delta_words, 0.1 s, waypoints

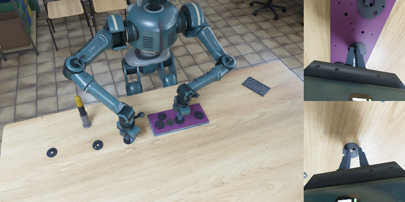R -105 1009 592, 0 100 0, 80 0 -60, 24. L 159 995 721, -1 100 2, 27 2 -96, 7. Base. Camera 1031, 1 77 64, 100 -1 0

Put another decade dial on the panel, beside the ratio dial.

R right 1 down 3 near 1 ccw 1 L down 3 tipnear 1 close 6 B500500500
